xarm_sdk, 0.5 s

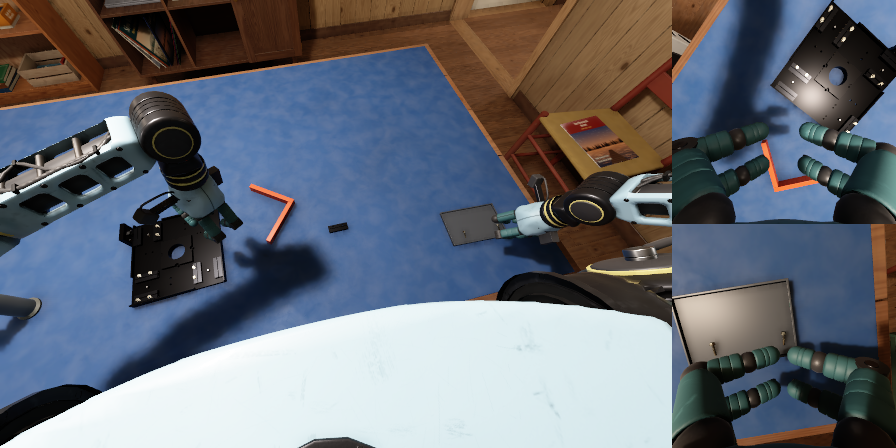R 279 -484 797, 20 -4 -98, -17 -99 0, 6, tips 19 -11 109, 19 11 109, -19 11 109, -19 -11 109. L 380 175 912, -14 16 -98, 76 65 0, 25, tips 19 21 109, 19 -21 109, -19 -22 109, -19 21 109. Base. Camera 113 -15 1370, 43 -10 -90, -22 -97 0
right.set_servo_cartesian([278.8, -484.2, 796.9, 179.9, -11.9, -9.5])
right.set_gripper_position(45)
right.move_thumb(18.6, -11.2, 109.3)
right.move_index(18.6, 11.0, 108.8)
right.move_middle(-18.6, 11.0, 108.6)
right.move_ring(-18.6, -11.1, 109.0)
left.set_servo_cartesian([379.9, 174.5, 911.8, 179.9, -12.1, 130.8])
left.set_gripper_position(193)
left.move_thumb(18.5, 20.7, 109.3)
left.move_index(18.6, -20.9, 109.2)
left.move_middle(-18.6, -21.5, 108.8)
left.move_ring(-18.6, 21.2, 109.0)
base.move(0.0, 0.0, 0.0)

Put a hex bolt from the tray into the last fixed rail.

right.set_servo_cartesian([320.9, -491.5, 768.2, 180.0, -11.7, -7.9])
right.move_thumb(18.6, -11.3, 109.4)
right.move_index(18.6, 11.2, 108.9)
right.move_middle(-18.6, 11.3, 108.8)
right.move_ring(-18.6, -11.4, 109.1)
left.set_servo_cartesian([380.1, 174.5, 911.7, 179.9, -12.1, 130.8])
left.set_gripper_position(191)
left.move_thumb(18.6, 20.8, 109.3)
left.move_index(18.6, -20.7, 109.3)
left.move_middle(-18.6, -21.4, 109.1)
left.move_ring(-18.6, 21.0, 109.1)
base.move(-0.1, 0.0, 0.0)
